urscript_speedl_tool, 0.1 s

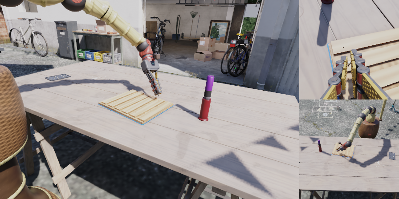R 61 364 928, 33 78 -54, -78 -10 -62, 6. Base. Camera 437, 2 41 91, 100 -4 0

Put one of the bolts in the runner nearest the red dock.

speedl(in_tool([0.013, -0.011, 0.033, 0.00, 0.00, 0.00]), a=5)
rq_move(251)
set_base([0.000, 0.000, 0.00])
